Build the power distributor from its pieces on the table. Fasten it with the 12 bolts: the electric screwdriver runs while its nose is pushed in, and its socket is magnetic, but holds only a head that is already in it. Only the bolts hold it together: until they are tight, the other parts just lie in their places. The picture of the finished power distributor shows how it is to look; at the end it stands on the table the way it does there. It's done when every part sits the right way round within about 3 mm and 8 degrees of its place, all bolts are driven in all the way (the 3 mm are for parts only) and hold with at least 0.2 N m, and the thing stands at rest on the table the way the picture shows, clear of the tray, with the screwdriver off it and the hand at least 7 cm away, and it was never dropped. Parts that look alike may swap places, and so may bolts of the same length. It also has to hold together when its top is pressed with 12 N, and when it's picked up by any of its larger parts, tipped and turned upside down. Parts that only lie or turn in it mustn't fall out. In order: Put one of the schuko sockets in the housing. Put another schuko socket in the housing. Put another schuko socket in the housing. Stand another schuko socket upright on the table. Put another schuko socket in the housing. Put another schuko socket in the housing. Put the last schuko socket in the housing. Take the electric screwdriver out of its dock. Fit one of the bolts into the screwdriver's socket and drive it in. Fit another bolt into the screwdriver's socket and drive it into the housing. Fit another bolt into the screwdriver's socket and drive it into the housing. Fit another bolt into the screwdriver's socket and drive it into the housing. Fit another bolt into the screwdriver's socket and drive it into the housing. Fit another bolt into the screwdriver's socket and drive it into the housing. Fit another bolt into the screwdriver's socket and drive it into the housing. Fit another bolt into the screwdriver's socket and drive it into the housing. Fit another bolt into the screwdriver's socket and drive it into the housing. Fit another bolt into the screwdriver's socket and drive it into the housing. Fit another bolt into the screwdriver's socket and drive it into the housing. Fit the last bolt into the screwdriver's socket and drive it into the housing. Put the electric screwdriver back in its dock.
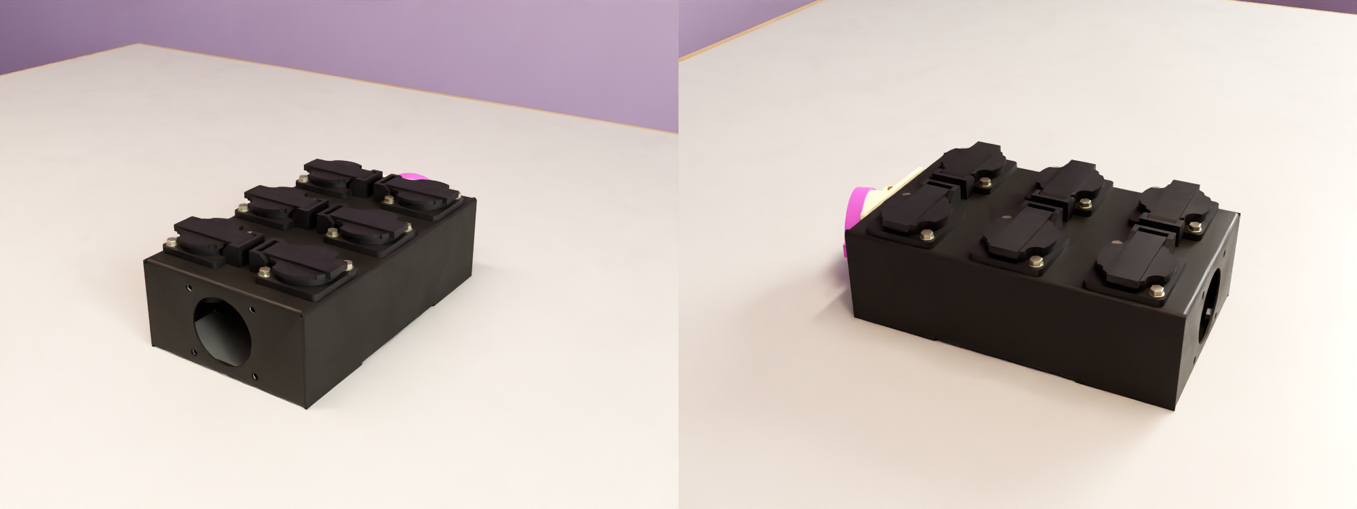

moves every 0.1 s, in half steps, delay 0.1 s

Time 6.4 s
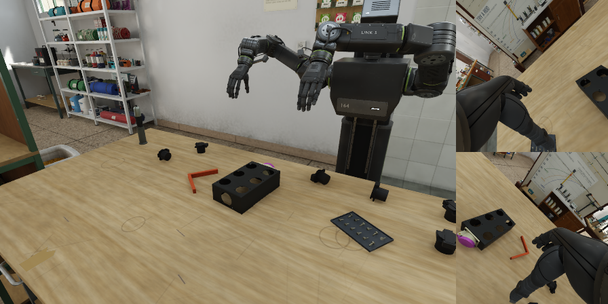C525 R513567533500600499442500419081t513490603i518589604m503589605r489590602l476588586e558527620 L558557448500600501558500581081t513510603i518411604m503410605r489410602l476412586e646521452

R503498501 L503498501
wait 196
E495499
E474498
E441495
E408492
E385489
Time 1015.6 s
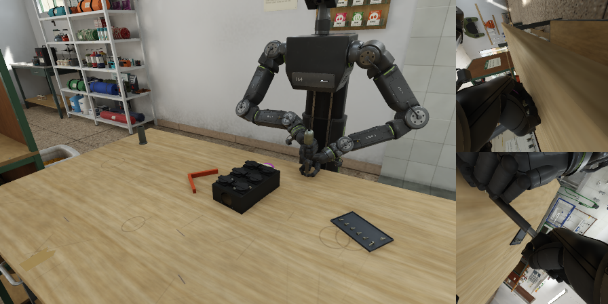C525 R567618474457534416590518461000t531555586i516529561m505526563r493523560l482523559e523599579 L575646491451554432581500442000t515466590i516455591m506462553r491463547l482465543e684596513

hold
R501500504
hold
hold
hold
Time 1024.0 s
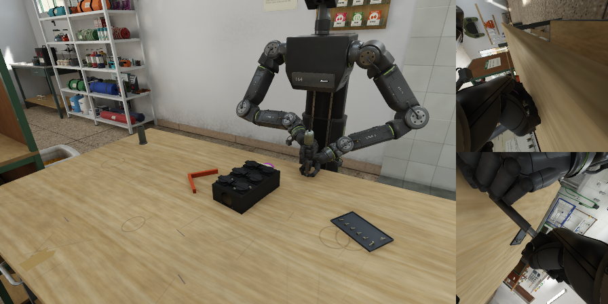C525 R567619473457534417590518461000t531555586i516529561m505526563r493523560l482523559e523599579 L575646491451554432581500442000t515466590i516455591m506462553r491463547l482465543e684596513

R501500504
R501502504
hold
R500502503
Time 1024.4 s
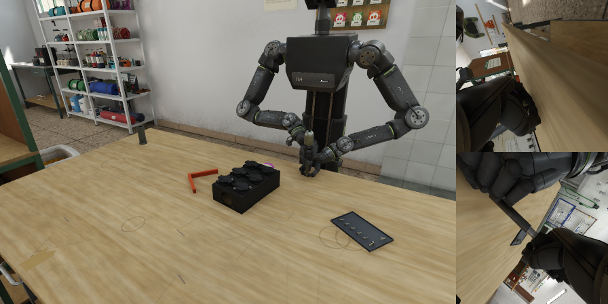C525 R567619474457534417590518461000t530555585i516529561m505526563r493523560l482523559e523599579 L575646491451554432581500442000t515466590i516455591m506462553r491463547l482465543e684596513

R500502503
R498504501
hold
R498504501
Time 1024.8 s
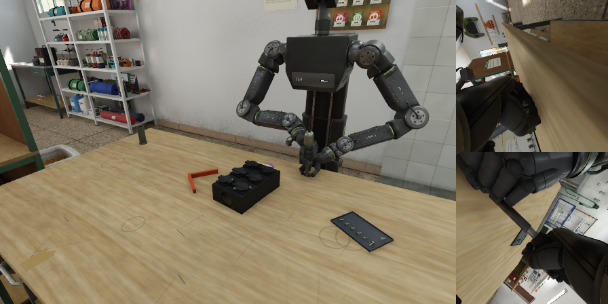C525 R567619474457535417590518461000t530555585i516529561m505526563r493523560l482523559e523599579 L575646491451554432581500442000t515466590i516455591m506462553r491463547l482465543e684596513

R500504503 Lt501494496
R500504503t498503499
Rm499512484
R501504502r498514482
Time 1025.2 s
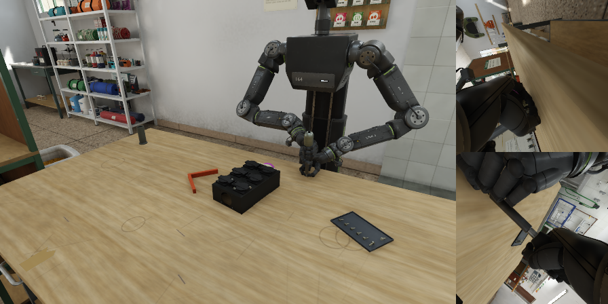C525 R567620474457536417590518461000t530555586i516529561m504526563r493523560l482523559e523599579 L575646491451554432581500442000t515466590i516455591m506462553r491463547l482465543e684596513

hold
Rm500512484
R501502504
hold
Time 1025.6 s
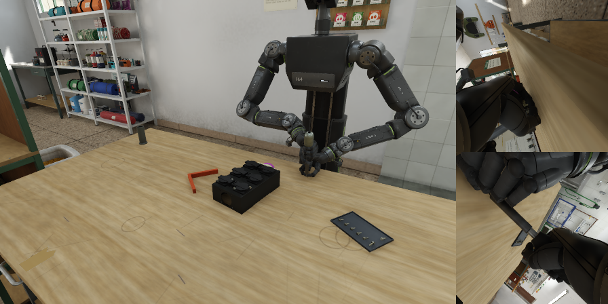C525 R567620474457536417590518461000t530555586i516529561m504526563r492522560l482523559e523599579 L575646491451554432581500442000t515466590i516455591m506462553r491463547l482465543e684596513

R498502504
R495502504
hold
hold
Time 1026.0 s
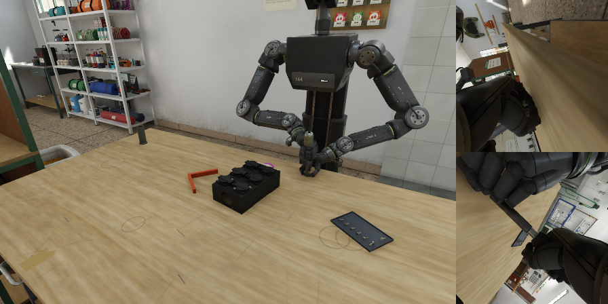C525 R567620474457536417591517461000t530555586i516529561m504526563r492522560l482523559e523599579 L575646491451554432581500442000t515466590i516455591m506462553r491463547l482465543e684596513

R498502501m501512484
R500502500t498504498
R502502499
hold
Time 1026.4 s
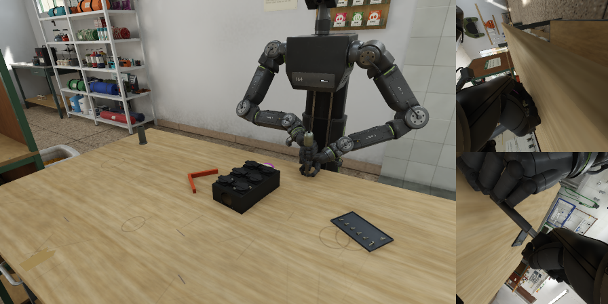C525 R567620474457536417590518461000t530555586i516529561m505526563r492522560l482523559e523599579 L575646491451554432581500442000t516466590i516455591m506462553r491463547l482465543e684596513

R503502500
R501504502t498504497r499514483 Lt500494497
R498504504
R498504504i499507482
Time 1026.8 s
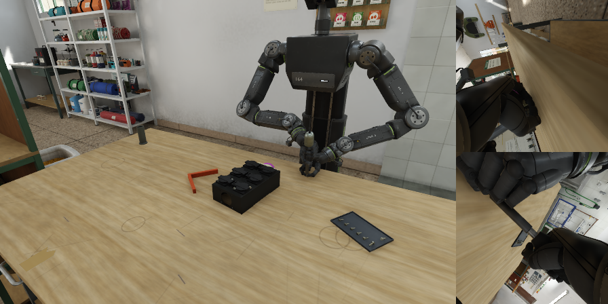C525 R568620474457536417591518461000t530555585i516529561m505526563r493523560l482523559e523599579 L575646491451554432581500442000t515466590i516455591m506462553r491463547l482465543e684596513

hold
R501502504
R501502504
R500500503m500512484
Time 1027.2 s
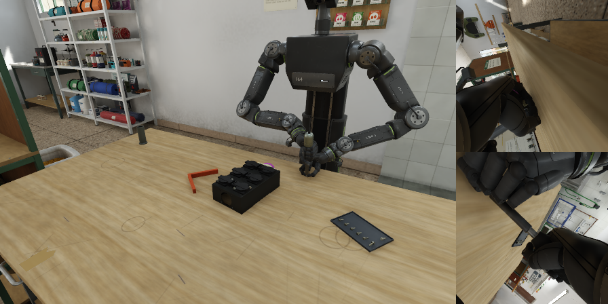C525 R567620474457535417590518461000t530555585i516529561m505526563r493523560l482523559e523599579 L575646491451554432581500442000t515466590i516455591m506462553r491463547l482465543e684596513

R500498503
R500496503
hold
hold
hold
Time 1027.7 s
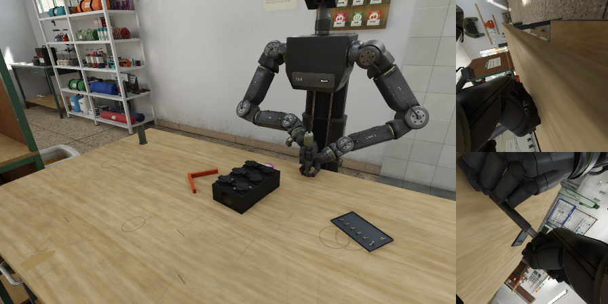C525 R567620474457535417590518461000t530555585i516529561m505526563r493523560l482523559e523599579 L575646491451554432581500442000t515466590i516455591m506462553r491463547l482465543e684596513

Rm499512483
hold
Rt498503499
hold
hold
hold
Rm500512484
hold
hold
hold
Rm501512484r499514482
Rt498504498 Lt501493496
hold
hold
hold
Rt498504497
Rm500512484
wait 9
Rm499512484
hold
hold
hold
Rt498503499m500512484
hold
hold
hold
hold
hold
hold
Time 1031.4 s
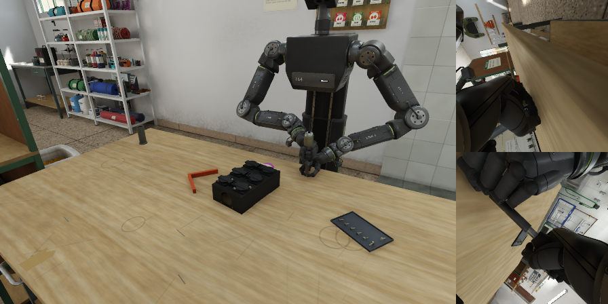C525 R567620474457535417590518461000t530555585i516529561m504526563r493523560l482523559e523599579 L575646491451554432581500442000t515466590i516455591m506462553r491463547l482465543e684596513

hold
Rt498504498m501512484
hold
hold
Rr498514483
Rt498504497
Rm500512484
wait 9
Rm499512484
hold
hold
hold
Rt498503499
Rm500512484r499514482
hold
hold
hold
hold
hold
Rt498504498m501512484
hold
hold
hold
Rt498504497
hold
hold
hold
Rm500512484
hold
hold
Lt501496498i500503499
Lt500499500i500501500
Lt500501500i500499500
Lt500502500i500498500
Ri498508483m499512484
hold
Lt500504500i500496500
R500496503 Li500497500
R500494503
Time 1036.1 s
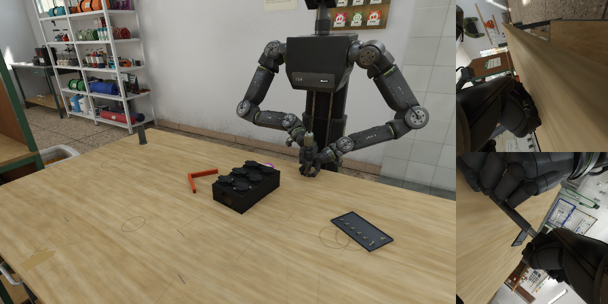C525 R567620474457535417590518461000t530555585i516529561m504526563r493523560l482523559e523599579 L575646491451554432581500442001t515470590i516451591m506462553r491463547l482465543e684596513

R501490502t499503499
R500484500
R499478498m500512485
R496470495 L501492504
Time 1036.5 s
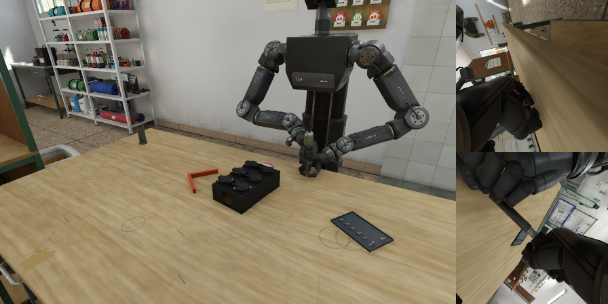C525 R567619474457534417590518461000t531555586i516529561m504526563r493523560l482523559e523599579 L575646491451554432581500442003t515472590i516450591m506462553r491463547l482465543e684596513

R490458487 L504476509i500499500m500501504r500500503l500501503
R481444482498502501500t498504498m501512484 L510462507502496499500t500501500m500502506r500502505
R467428482498504501500 L515456496508488497500i499499500m500501506r500502506l501502503
R453414490496508501500r499514483 L517462472515474494500t500502500i499498500m499500505r500501503l500501503
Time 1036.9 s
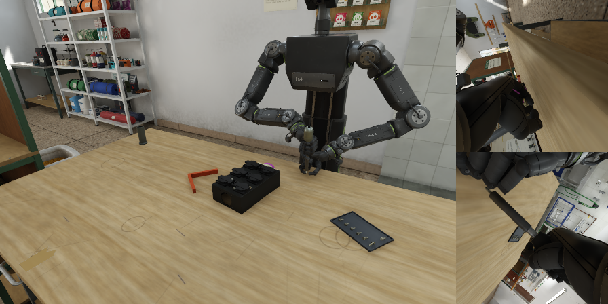C525 R565612471456534417590518460000t531555586i516529561m505526563r493523560l482523559e519596575 L576642491452554431582500443003t515472590i516449591m506464558r491465551l482466546e687594512

R438406501494512502500i499507482 L516474438527454490500r500500502l500501503
R423408510492514503500t498504497 L518486410536438485500m500500502r500500502l500500502
R408424516491518504500 L518492394543428488500m500500502
R392446518488522507500m500512484 L519494388546426491500m500500501l500500501
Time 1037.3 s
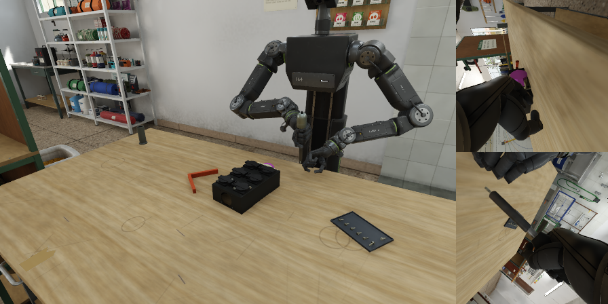C525 R552595471450530419586518453000t531555585i516529561m505526563r493523560l482523559e512590576 L580639478478570433596503471006t515474590i515447591m505464562r491465554l482467549e684594510

R378470521486526508500 L521492384548426497500r500501501
R372486523486528508500 L522492382548426501500
R368496523486528508500 L520490383548424504500
R368500523486528508500 L519492381548424507500
